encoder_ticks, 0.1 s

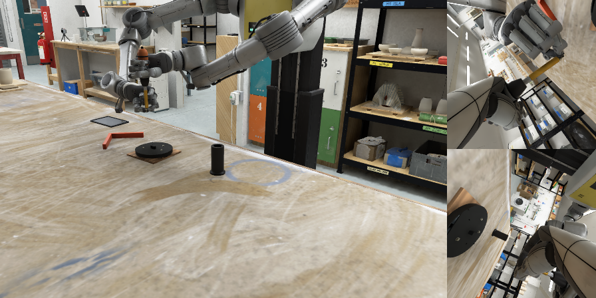R joints 58 55 -102 83 21 54 -43, 621 -114 157, 58 79 -21, -80 60 7, 0, tips 19 47 122, 20 56 124, 7 47 71, -11 45 63. L joints 71 24 -98 99 -24 -75 23, 680 -84 282, 95 29 -6, -29 96 5, 0, tips 22 -64 115, 22 -41 73, 6 -40 72, -10 -37 66. Torso joints 782. Base. Camera 1307 857 457, -69 -63 -35, -67 74 1
2713,2669,885,2998,2282,2659,1556,0,19,47,122,20,56,124,7,47,71,-11,45,63,2854,2317,935,3170,1777,1199,2311,0,22,-64,115,22,-41,73,6,-40,72,-10,-37,66,782,0,0,2048

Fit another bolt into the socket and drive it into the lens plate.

2713,2669,884,2998,2282,2658,1556,0,19,51,120,20,51,122,7,47,73,-11,45,65,2859,2320,942,3179,1788,1198,2304,0,24,-71,111,22,-49,60,6,-50,64,-11,-45,59,782,0,0,2048
